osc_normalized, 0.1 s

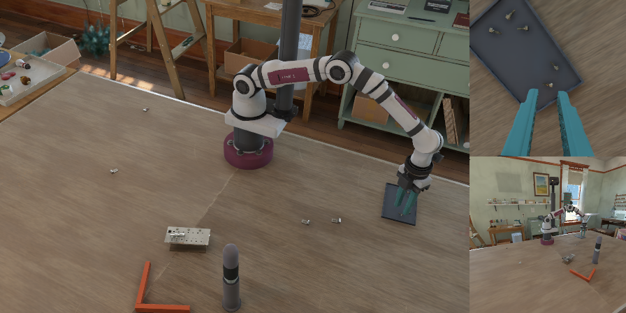R 57 518 803, 1 0 -100, 58 81 0, 23. Camera 989 458 1718, -66 -34 -67, -45 89 -1

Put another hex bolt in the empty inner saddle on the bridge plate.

[-0.008, 0.004, -0.021, 0.000, 0.000, 0.000, 0.43]
